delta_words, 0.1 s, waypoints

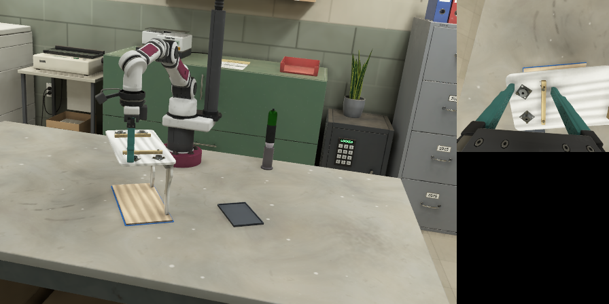R -229 465 1308, 0 100 0, -18 0 98, 78. Camera 669, 3 32 95, 100 -9 0

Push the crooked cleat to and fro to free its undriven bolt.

R near 1 ccw 1
